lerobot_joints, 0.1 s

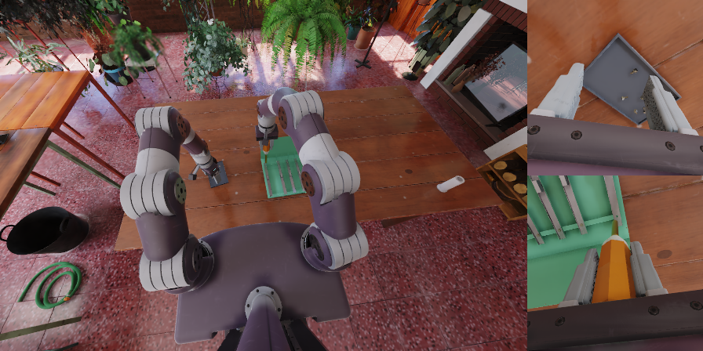R joints -12 44 20 68 0 48 12, 546 -85 928, 0 0 -100, 0 100 0, 35. L joints 1 47 23 89 1 22 -47, 471 193 827, 0 -1 -100, 70 72 -1, 70. Torso joints 734. Base. Camera 10 -8 1593, 49 -6 -87, -12 -99 0
{"right_j1.pos": -12.1, "right_j2.pos": 44.2, "right_j3.pos": 20.2, "right_j4.pos": 67.5, "right_j5.pos": 0.0, "right_j6.pos": 47.7, "right_j7.pos": 12.3, "right_grip.pos": 37, "left_j1.pos": 0.9, "left_j2.pos": 46.7, "left_j3.pos": 22.6, "left_j4.pos": 89.0, "left_j5.pos": 1.4, "left_j6.pos": 21.7, "left_j7.pos": -46.5, "left_grip.pos": 74, "t1.pos": 734.5, "forward.pos": 0.0, "left.pos": 0.0, "turn_left.pos": 0.0}

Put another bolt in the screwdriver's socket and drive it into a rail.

{"right_j1.pos": -12.1, "right_j2.pos": 44.1, "right_j3.pos": 20.2, "right_j4.pos": 67.5, "right_j5.pos": 0.1, "right_j6.pos": 47.8, "right_j7.pos": 12.3, "right_grip.pos": 27, "left_j1.pos": 2.3, "left_j2.pos": 48.5, "left_j3.pos": 21.3, "left_j4.pos": 86.0, "left_j5.pos": -0.2, "left_j6.pos": 24.3, "left_j7.pos": -66.4, "left_grip.pos": 74, "t1.pos": 734.6, "forward.pos": 0.0, "left.pos": 0.1, "turn_left.pos": 0.0}
